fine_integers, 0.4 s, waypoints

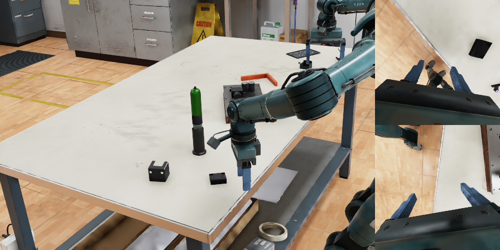R 371 -330 192, 0 0 -100, 94 35 0, 110. L 362 380 67, 0 -1 -100, 61 -79 1, 65. Base. Camera -159 1410 776, 51 -75 -42, -84 -53 -7
37097,-33018,19170,17959,25763,82,11000,36156,37994,6717,29648,10068,-40,6514,0,0,0

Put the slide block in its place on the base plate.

37100,-33021,19172,17958,25763,82,11000,36166,37952,6736,29647,10060,-45,6514,3365,-1548,0
